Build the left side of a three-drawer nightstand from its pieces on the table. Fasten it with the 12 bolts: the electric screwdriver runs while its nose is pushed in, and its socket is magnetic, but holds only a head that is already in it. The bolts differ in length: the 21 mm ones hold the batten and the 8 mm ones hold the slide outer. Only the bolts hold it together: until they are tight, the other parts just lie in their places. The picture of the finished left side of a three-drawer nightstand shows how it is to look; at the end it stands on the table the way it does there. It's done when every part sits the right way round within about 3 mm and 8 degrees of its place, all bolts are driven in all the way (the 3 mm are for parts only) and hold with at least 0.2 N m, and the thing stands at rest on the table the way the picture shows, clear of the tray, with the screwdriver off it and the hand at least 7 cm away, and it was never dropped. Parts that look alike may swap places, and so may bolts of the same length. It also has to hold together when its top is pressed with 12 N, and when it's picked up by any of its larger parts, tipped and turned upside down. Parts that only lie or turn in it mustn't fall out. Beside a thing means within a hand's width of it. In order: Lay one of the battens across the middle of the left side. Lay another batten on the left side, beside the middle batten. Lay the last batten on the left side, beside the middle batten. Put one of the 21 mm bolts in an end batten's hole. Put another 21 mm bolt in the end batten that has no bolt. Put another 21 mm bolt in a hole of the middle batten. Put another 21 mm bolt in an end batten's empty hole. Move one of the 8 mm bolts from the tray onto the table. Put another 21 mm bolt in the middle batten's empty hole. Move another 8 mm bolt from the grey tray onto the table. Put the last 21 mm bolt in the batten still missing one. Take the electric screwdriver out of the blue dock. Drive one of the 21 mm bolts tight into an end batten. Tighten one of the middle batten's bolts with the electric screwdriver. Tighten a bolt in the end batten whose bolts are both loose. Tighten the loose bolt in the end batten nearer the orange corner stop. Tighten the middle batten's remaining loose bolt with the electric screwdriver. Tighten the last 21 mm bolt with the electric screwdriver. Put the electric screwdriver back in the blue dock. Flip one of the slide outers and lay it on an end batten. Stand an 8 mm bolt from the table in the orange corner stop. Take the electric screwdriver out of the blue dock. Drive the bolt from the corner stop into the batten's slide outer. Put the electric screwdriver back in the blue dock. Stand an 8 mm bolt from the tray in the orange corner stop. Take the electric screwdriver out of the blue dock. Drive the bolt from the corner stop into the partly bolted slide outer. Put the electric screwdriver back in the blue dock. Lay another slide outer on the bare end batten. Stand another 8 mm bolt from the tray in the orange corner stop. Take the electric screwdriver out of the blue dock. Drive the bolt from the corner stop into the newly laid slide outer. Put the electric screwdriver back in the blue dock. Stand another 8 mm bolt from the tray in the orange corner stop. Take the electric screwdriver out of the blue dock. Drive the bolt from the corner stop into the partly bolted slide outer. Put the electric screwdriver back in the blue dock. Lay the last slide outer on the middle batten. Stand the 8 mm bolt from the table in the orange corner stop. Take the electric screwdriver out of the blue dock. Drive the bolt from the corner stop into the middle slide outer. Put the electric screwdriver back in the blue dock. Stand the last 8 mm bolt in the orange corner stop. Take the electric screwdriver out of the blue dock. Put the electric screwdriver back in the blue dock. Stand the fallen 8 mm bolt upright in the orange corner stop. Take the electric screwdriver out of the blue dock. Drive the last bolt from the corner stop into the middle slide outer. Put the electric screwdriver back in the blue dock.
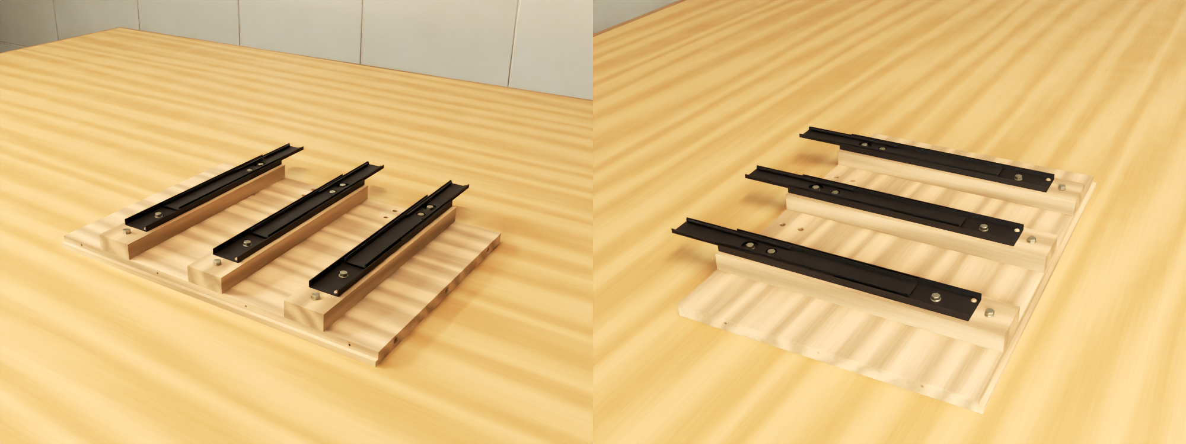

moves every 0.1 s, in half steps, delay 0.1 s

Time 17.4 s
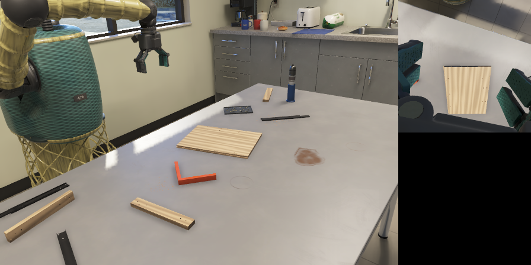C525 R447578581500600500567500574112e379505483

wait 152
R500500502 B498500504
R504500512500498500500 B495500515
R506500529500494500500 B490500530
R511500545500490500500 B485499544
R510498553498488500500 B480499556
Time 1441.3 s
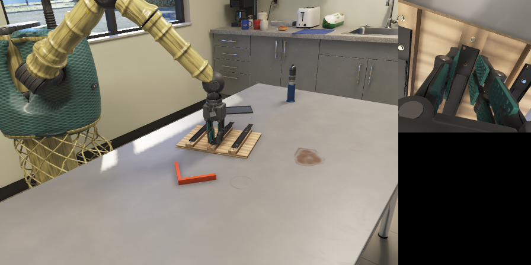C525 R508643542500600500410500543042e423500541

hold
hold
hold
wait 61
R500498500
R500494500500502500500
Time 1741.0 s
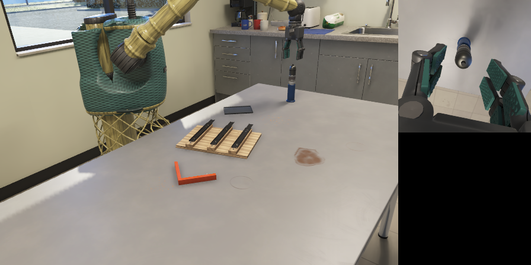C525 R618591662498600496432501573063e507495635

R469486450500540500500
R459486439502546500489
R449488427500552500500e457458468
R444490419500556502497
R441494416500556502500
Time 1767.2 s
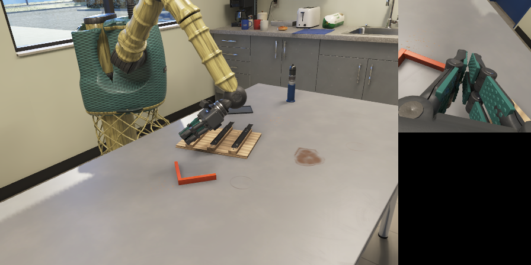C525 R479627512420550466461500592006e470497565

R491512455488436514500e542496540
R492514447486436514500
R493516440486438512500e540512527
R496520442487444508500
R495520448491454505500
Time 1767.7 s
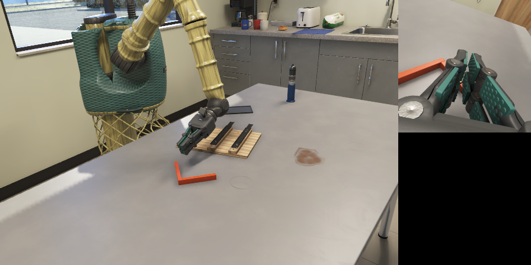C525 R478631497448534421416500555006e482499573

R497518454491462505500e520526495
R499514464492470503500
R496512472494480501500
R498506484498488500500
R499502494
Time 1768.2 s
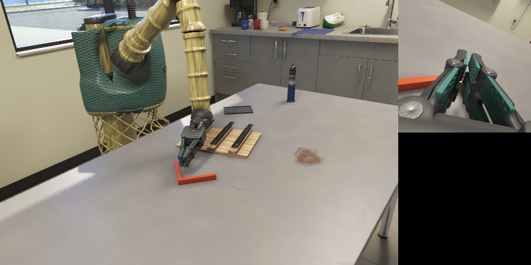C525 R477636486472526408404499529006e485505571

hold
R498498500
hold
hold
hold
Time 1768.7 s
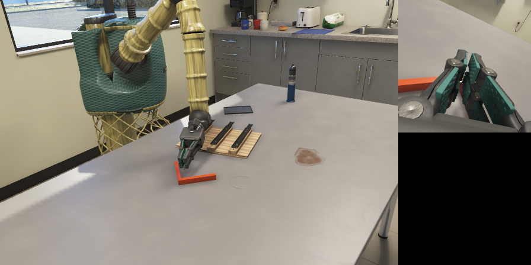C525 R477636486473527408404499528006e485505571

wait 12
R500500498
R497502494
R494506489498500500500
R493508483
R495508482
R496508486
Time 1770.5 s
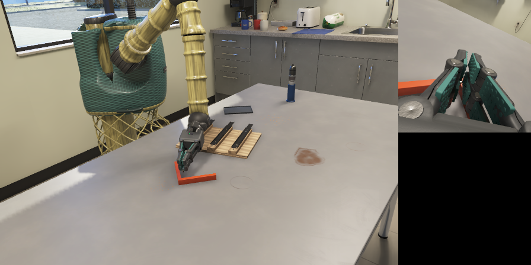C525 R476638483473526407404499528006e485508569

R497504492
hold
hold
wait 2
R500500500
Re495500493
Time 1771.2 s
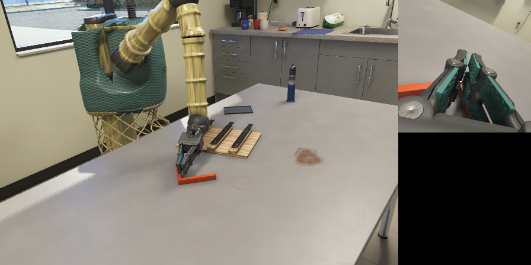C525 R476639481473526407404499528006e485509568

R500502502
R498504502
R498506502
R498506502
R498508500
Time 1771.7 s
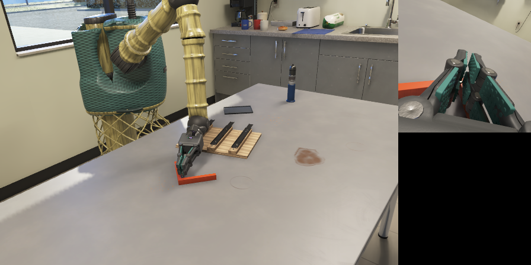C525 R476640481473526407404499528006e485509567

R498506500
R500504500
R500502500
R500502502
R500502502
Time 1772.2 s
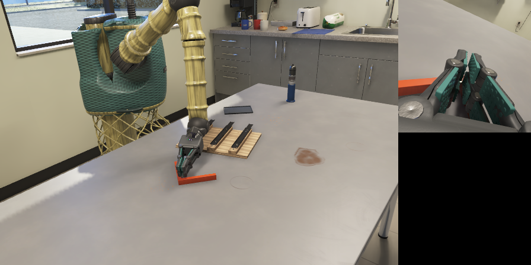C525 R475641481473526407404499528006e486511567

R500502502
R500502500
R500498500
hold
hold
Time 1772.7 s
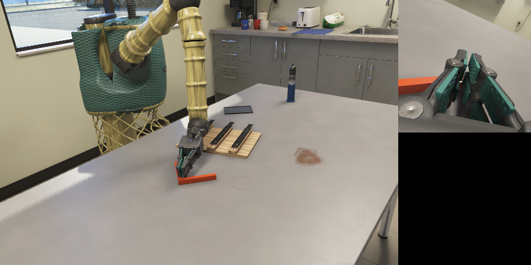C525 R476642481473526407404499528006e486511567

hold
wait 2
R498498502
R498496502
R500494502
R500494502
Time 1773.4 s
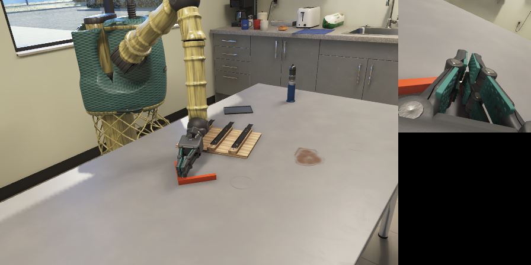C525 R475641481473526407404499528006e486511567

hold
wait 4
R500500500
R498500500
hold
R496500501
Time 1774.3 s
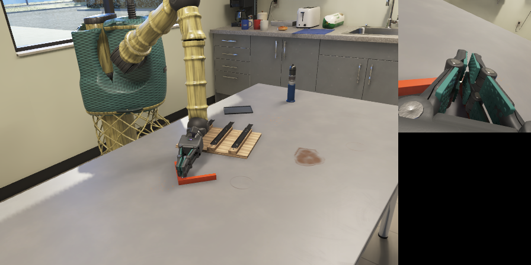C525 R475641481473526407404499528006e486511567

hold
hold
R498498500
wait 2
R496498501
hold
R500498502
hold
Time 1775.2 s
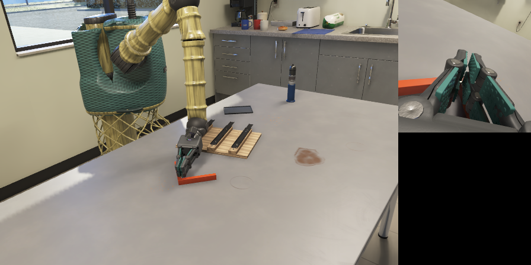C525 R475641481473526407404500528006e486510567

hold
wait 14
R500500500
hold
R502500500
R502498498
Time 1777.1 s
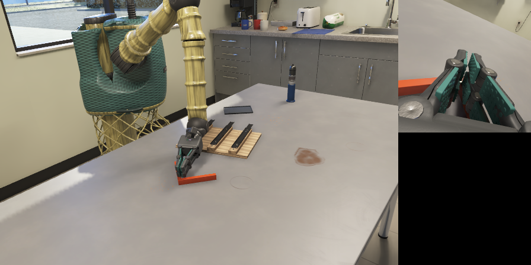C525 R475641481473526407404499528006e486511567

R500498498
hold
R500498498
hold
R500498502
hold
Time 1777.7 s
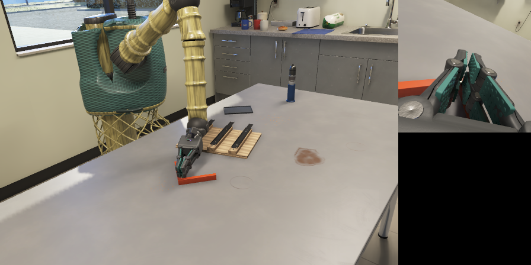C525 R475641480473526407404499528006e486511567

hold
hold
R498498500
hold
hold
R498498500
hold
R496498501
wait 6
R498498502
R498500502
hold
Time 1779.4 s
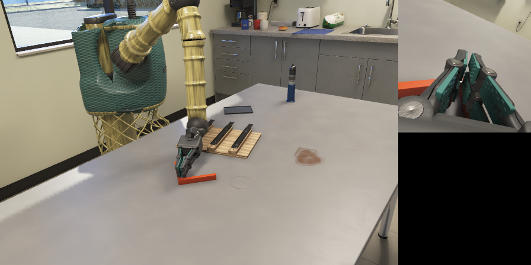C525 R475641480473526407404500528006e486511567

R498502500
hold
hold
R498500500
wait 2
R498500500
hold
R498502500
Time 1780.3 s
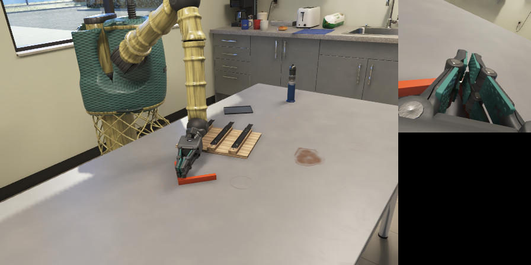C525 R475642480473526407404500528006e486511567

hold
R500498500
hold
hold
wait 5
R498500500500500500514
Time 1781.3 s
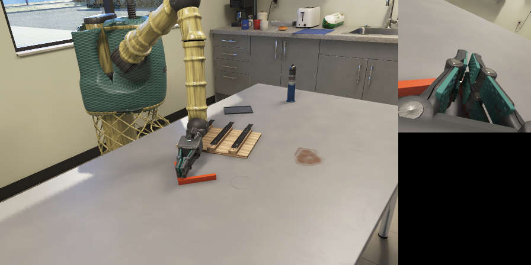C525 R475642480473526407404499528006e486511567

R498500500500500500503
hold
R500498500500500500492
hold
R500496502
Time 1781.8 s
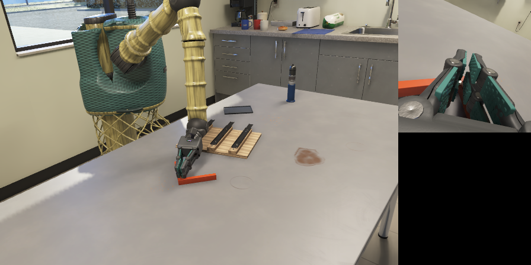C525 R475642480473526407404499528013e486511567

hold
hold
hold
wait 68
R498498500
R498492500
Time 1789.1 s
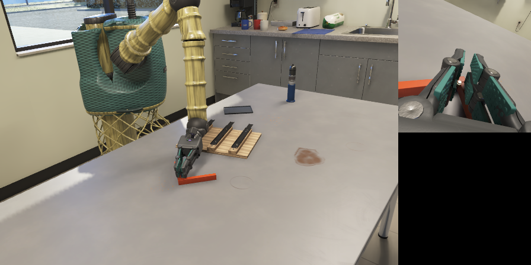C525 R475641480473526407404499528013e486511567

R500482502
R505470505502502498500
R507460509504504497500
R512446516506504497500e478446529
R520434525506506499500
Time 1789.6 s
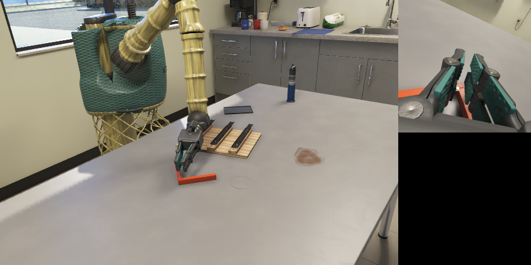C525 R476633482471529409405500530013e483502572

R526430537510508497500e470430547
R533430546512510496503
R538432555513512494500e465432552
R546436564513512494504
R550442569513512494500e466446547
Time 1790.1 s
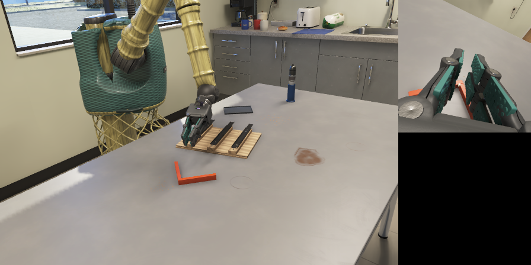C525 R486614495465540415408500538020e474483586

R557450575515512494504
R564458578515512494500e474466532
R568462579513514494503
R568466577513514494500e484480518
R566470577515512492504
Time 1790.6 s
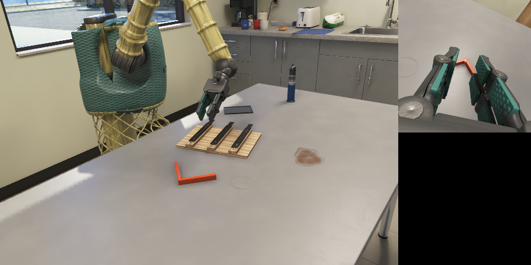C525 R502602516459553426413500549028e468473595

R564472578515512492500
R562474582513512492503e494492515
R565476586513512492500
R563480584513512492504e503498510
R564480582513512492500
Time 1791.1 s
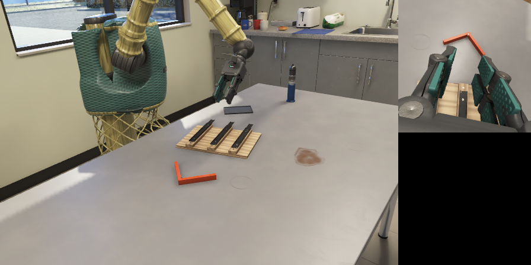C525 R518596536456563436418500557040e466471599

R568482581513512492504
R568486581513512490500e517506508
R570486581513512490503
R568486581513512490500
R567488585511512490504e522510513
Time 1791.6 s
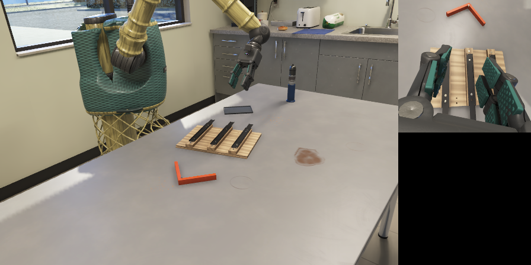C525 R538591561456575450425500566049e471472604

R569490585511512490500
R568492581513512490503
R567496583512512488500
R563498586510512488503
R563498586510512488500e531516516
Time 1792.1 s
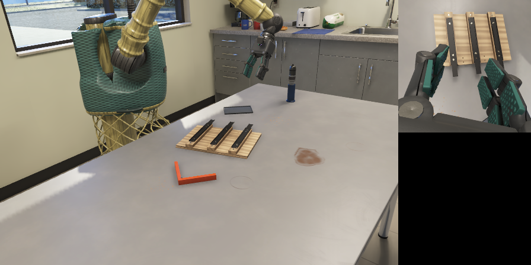C525 R556589584459583463433500574061e479475610

R567498585510512488504
R567498585510512488500
R567496587510512486500
R567494585510512486503e531518520
R567496585510512486504
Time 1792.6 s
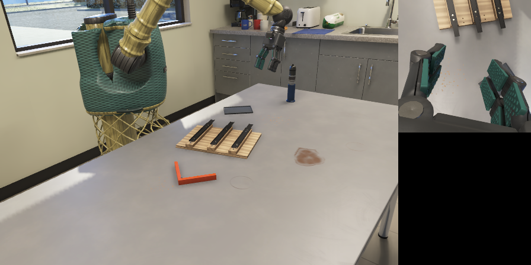C525 R574587608466590474441500581068e488479617

R567500585510512486500
R567502587510512486500
R567504589508512487500
R570508591508512485500
R569506587510512484504
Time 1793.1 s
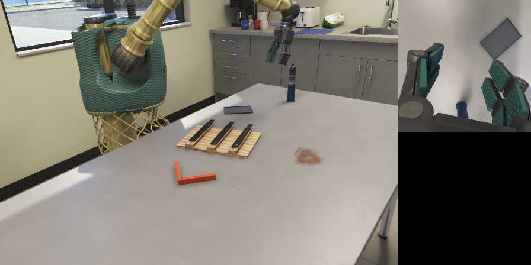C525 R593588632475596485450501587069e497485627

R569504583510514484500e532528524
R570506579510514482497
R570512579507514481500
R563512574507514481500
R552512565508512483500
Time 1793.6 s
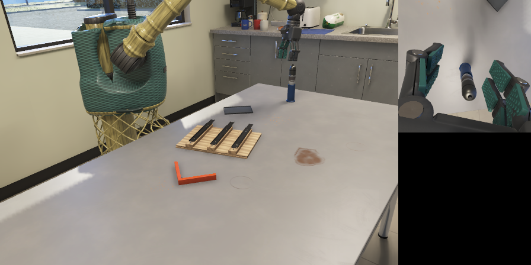C525 R611590654489599494462501592070e505493636

R540510551508512485500
R532512540506510487500
R527512530505508489500
R519508521503506493500
R509502509
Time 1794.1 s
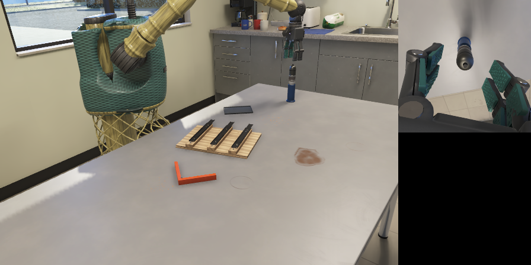C525 R619592664498600500470500595070e508496641

R502500502
hold
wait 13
R500506502
R500514502
R500526502
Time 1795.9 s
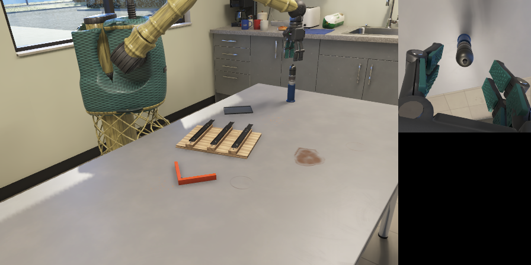C525 R620593664499600500470500595070e509496641

R500536500
R500548500
R500556502500500498492
R500558502
R500558502500500500487
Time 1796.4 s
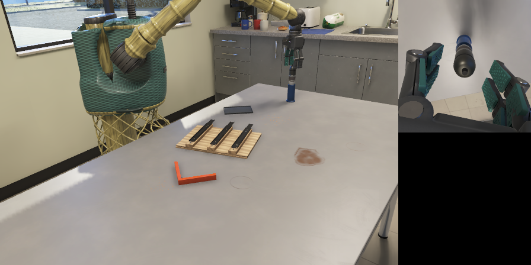C525 R620606664499600500470500595062e512501641

R500548500
R502536500
R500524500
R500514500
hold
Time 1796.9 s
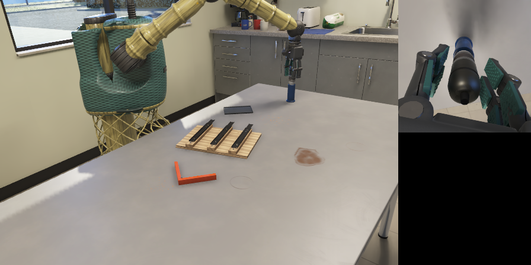C525 R620617664499600500470500595056e515505642

R500500500
hold
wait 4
R500500500500500500488
hold
R498498500
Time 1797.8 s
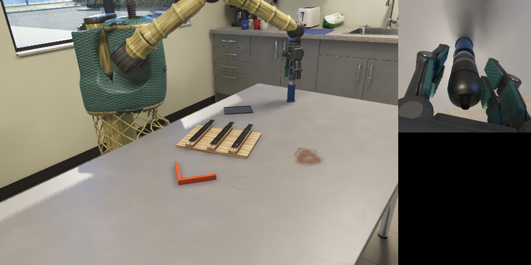C525 R620617664499600500470500595043e515505642

hold
hold
R500500500500500500460
R500500500500500500460
R498502502500500500490
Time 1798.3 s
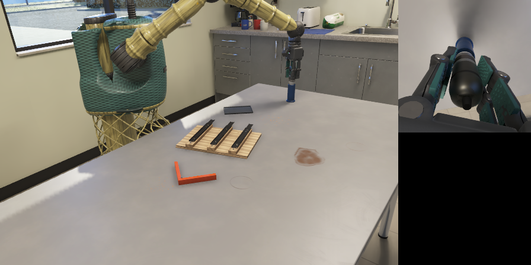C525 R620617664499600500470500595033e515505641

R498502502500500500490
R498502502500500500490
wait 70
R498500502
R498496502
R498488500
R498478500
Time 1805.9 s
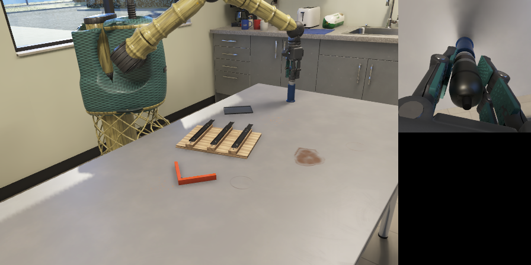C525 R620617664500600499470501595033e515505642

R498468502
R499458504e489486494
R498446502
R498434498
R496426499
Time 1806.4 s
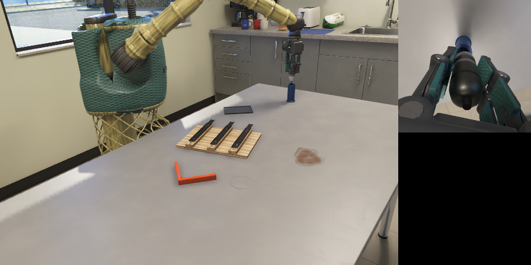C525 R620608665499600500470500595033e512501641

R494426499500504500500
R491430493500510500500
R486434486500516500500
R478440475500524502500
R469448464500534502500
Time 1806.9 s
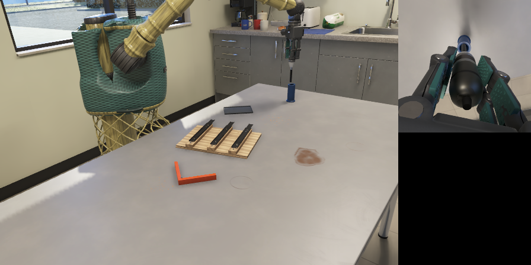C525 R617587662500600500479500598033e504491640

R459458451500540500500
R451468442500546500500
R444478431498550500500
R438484422498552502500
R433486417500550502500
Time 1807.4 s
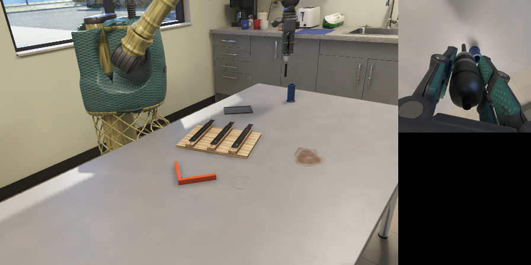C525 R606579648500600500517500599033e493480638

R433488417500548500500
R433490417498546500500
R434492419498544502500
R432496419500544502500e455470482
R429500417500544500500
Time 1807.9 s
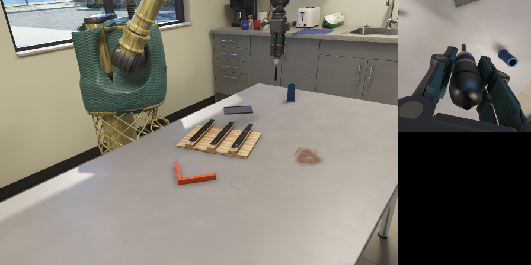C525 R588577626500600500559500581033e478469634

R432500419498544500500
R436500420498542502500
R438500420498542502500
R436500420498542500500
R432500421500542500500
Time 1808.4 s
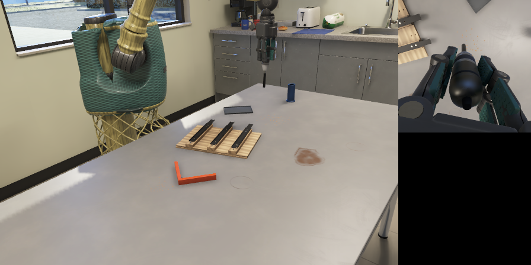C525 R568577600500600500589500546033e466462631

R432500421500542502500
R434504419498542502500
R434506421498542500500e478492489
R435504425498540500500
R434504423498540502500
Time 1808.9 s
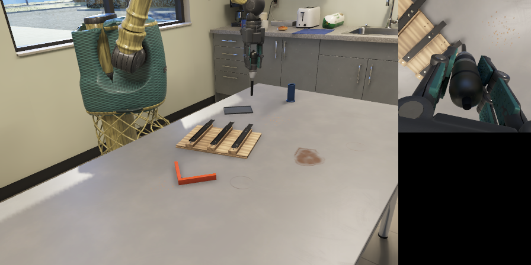C525 R551579580500600501599500511033e460459628

R437508424500542502500
R437508424500542500500
R436504420498542500500
R438502420498542500500
R442502419498540502500
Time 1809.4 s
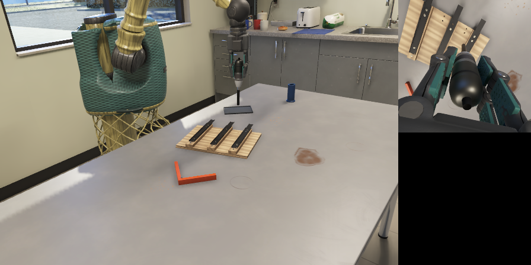C525 R533581558500600501596500471033e456458625

R439506416498542502500
R435508416500542500500e499508468
R434508419500542500500
R434508421498542500500
R437510424498542502500
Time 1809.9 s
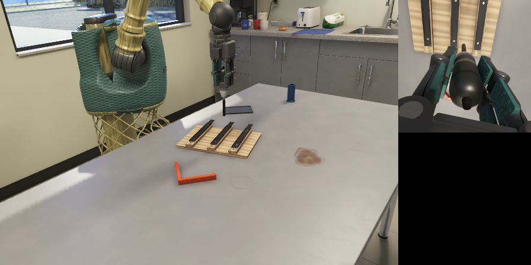C525 R514584533500600501574501433033e457461615

R437512424498542502500
R436516420498542500500e510516456
R436520420498544500500
R436520420500546500500
R437522424500546500500
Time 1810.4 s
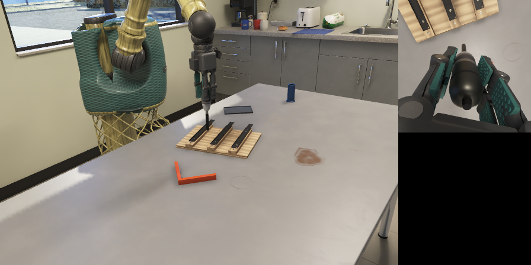C525 R498588513500600501545501410033e459464606

R435526427498544502500
R437534430498546502500
R444540431498548500500
R448544437498546500500e514540443
R455544444498544500500
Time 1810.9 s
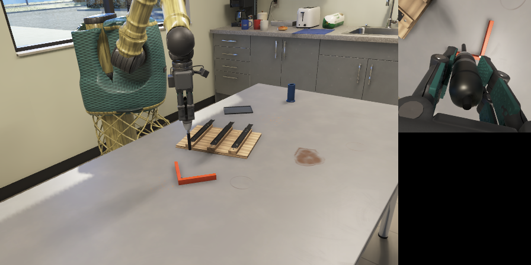C525 R479598491500600501496501400033e464475588

R463540457498538500500
R473534466498530500500
R480526477500522500500
R486520486500516500500
R493510493498510500500
